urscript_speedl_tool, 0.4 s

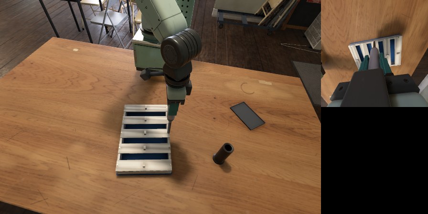R 56 434 337, 0 100 0, 3 0 -100, 30. Camera 651, 3 79 62, 100 -4 0

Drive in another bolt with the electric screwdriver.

speedl(in_tool([-0.001, -0.001, 0.011, 0.00, 0.00, 0.00]), a=5)
rq_move(255)
